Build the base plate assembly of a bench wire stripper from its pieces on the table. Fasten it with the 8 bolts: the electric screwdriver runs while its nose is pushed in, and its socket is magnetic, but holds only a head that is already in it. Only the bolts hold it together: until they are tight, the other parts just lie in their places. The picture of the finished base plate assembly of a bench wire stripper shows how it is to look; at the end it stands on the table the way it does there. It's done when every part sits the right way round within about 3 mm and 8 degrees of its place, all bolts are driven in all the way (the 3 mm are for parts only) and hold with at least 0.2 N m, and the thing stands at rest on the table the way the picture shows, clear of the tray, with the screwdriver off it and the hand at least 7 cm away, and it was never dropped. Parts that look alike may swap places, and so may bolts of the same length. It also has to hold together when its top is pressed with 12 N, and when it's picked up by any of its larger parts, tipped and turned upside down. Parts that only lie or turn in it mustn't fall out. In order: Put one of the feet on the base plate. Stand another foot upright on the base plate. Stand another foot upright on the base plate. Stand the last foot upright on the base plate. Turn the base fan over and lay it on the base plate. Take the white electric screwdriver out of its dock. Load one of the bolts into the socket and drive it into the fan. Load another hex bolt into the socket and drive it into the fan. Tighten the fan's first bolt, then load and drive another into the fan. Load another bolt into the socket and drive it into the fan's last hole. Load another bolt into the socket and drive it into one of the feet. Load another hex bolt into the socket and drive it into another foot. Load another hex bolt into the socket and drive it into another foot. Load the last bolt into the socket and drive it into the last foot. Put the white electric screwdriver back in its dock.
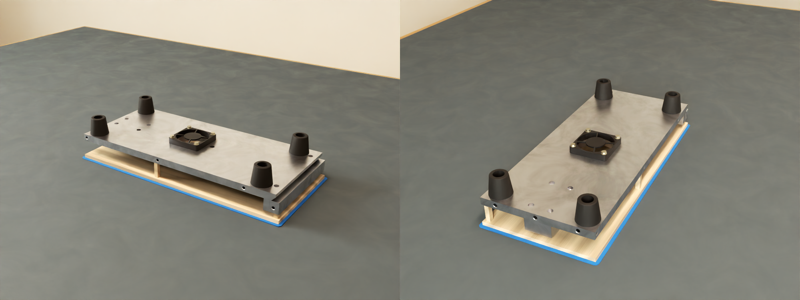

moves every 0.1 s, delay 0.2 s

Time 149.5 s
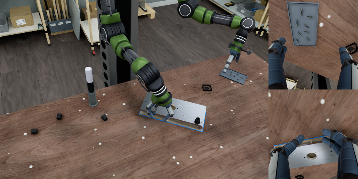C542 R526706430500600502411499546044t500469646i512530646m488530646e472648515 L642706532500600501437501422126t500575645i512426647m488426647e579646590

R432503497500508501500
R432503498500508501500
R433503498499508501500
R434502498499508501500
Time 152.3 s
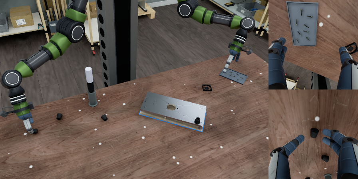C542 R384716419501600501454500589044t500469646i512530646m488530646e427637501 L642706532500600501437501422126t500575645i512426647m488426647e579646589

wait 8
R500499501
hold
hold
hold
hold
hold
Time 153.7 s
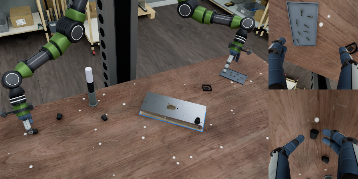C542 R384716419500600501454500589044t500469646i512530646m488530646e427637501 L642706532500600501437501422126t500575645i512426647m488426647e579646589

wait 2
R500504501499499500500
R499512501499498500500
R499517502500497500500
R499518502
R499516502
R499512501
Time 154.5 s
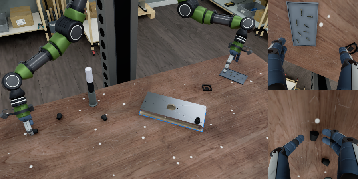C542 R384720419500600500452500588044t500469646i512530646m488530646e425636499 L642706532500600501437501422126t500575645i512426647m488426647e579646589

R500507501
hold
hold
hold
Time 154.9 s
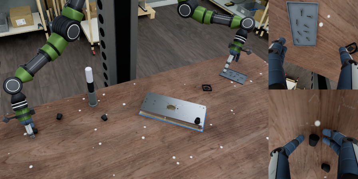C542 R384724419500600501452500588044t500469646i512530646m488530646e423634497 L642706532500600501437501422126t500575645i512426647m488426647e579646589

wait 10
Rt500505500i500496500m500495500
hold
Rt500505500i500496500
Rt500505500i500496500m500496500
Rt500505500i500496500m500496500
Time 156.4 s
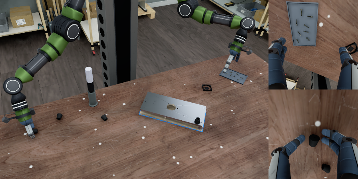C542 R384725419500600501452500588037t500473645i512527646m488526646e423634497 L642706532500600501437501422126t500575645i512426647m488426647e579646589

Rt500505500i500496500m500496500
Rt500505500i500496500m500496500
Rt500505500i500496500m500496500
Rt500505500i500496500m500496500
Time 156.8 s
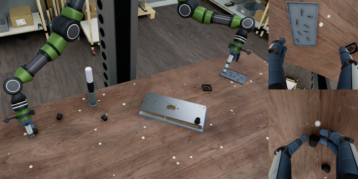C542 R384725419500600501452500588026t500479645i512523646m488522646e423634497 L642706532500600501437501422126t500575645i512426647m488426647e579646589

Rt500501500i500496500m500501500
Rt500499500i500496501
Ri500496501
Ri500495500m500499500
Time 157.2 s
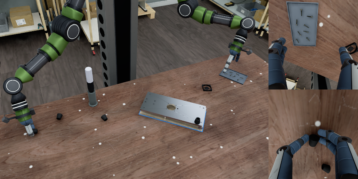C542 R384724419500600501452500588021t500482646i512518646m488521647e423634497 L642706532500600501437501422126t500575645i512426647m488426647e579646589

Ri500494500
Ri500494500
Ri500495500
Ri500494500
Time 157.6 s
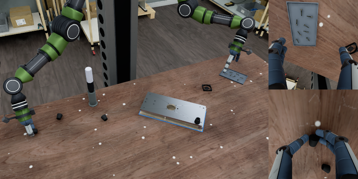C542 R384724419500600501452500588019t500481646i512512647m488521647e423634497 L642706532500600501437501422126t500575645i512426647m488426647e579646589

Ri500494500
Rt500504499i500498499m500497499
Rt500509497i500496497m500493498
Rt500512495i500494496m500490497
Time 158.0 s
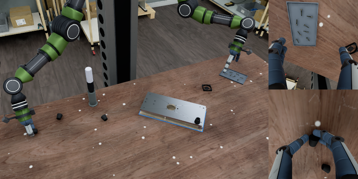C542 R384724419500600501452500588016t500481646i512507647m488521647e423634497 L642706532500600501437501422126t500575645i512426647m488426647e579646589

Rt500510496
Rt500508497m500489497
Rt500507498
Rm500488496
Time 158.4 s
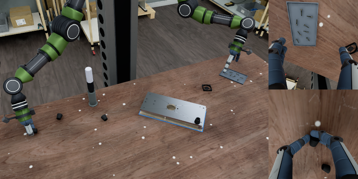C542 R384725419500600501452500588009t500485644i512501643m488521647e423634497 L642706532500600501437501422126t500575645i512426647m488426647e579646589

hold
hold
hold
hold
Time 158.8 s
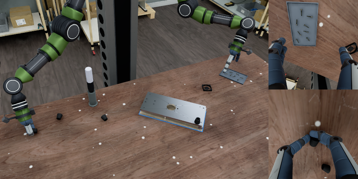C542 R384725419500600501452500588008t500485644i512500643m488521647e423634497 L642706532500600501437501422126t500575645i512426647m488426647e579646589

hold
hold
hold
Rm500487496
hold
hold
hold
hold
hold
hold
Rt500506498
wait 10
Lt500497500i500503500m500503500
R501491502m500487495 Lt500489500i500511500m500511500
R502480502 Lt500488500i500512500m500512500
R508472500500500499500 Lt500489500i500511500m500511500
R517469498502500497500 Lt500489500i500511500m500511500
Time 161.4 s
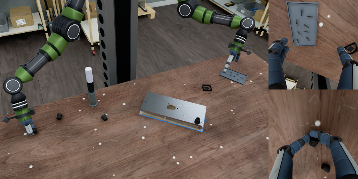C542 R384722419500600501452500588009t500485645i512500643m488521646e424635499 L642706532500600501437501422113t500566646i512436647m488436647e579646589

R531472494504499494500 Lt500489500i500511500m500511500
R545476490507499491500 Lt500489500i500511500m500511500
R555480491508498488500 Lt500489500i500511500m500511500
R561483495509498487500 Lt500489500i500511500m500511500
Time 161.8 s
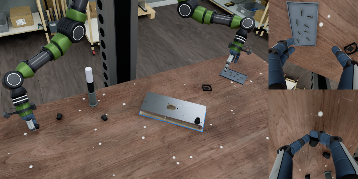C542 R393713418506600504451499587009t500485645i512500643m488520646e429638500 L642706532500600501437501422087t500552646i512449647m488449647e579646589

R563487500509498486500 Lt500489500i500511500m500511500
R564489503510498486500 L499499501t500489500i500512500m500512500
R564490505510499486500 L491498494500500502500t500489500i500511500m500511500
R564489505510499486500 L481495484500501503500t500493499i500506499m500506499
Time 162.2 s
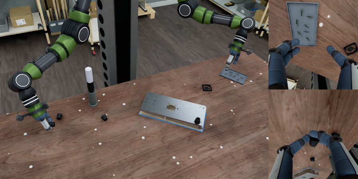C542 R414709417520597515449497586009t500485645i512500643m488520646e434639498 L642706532500600501437501422060t500539646i512462647m488462647e579646589

R563489506510499486500 L469492473500501505500t500481495i500514497m500514497
R563489507510498486500 L460490465500502506500t500472490i500522494m500522494
R564490509510498486500 L454488460500502507500t500502501i500499501m500499501
R566491510510498486500 L451487458500502508500
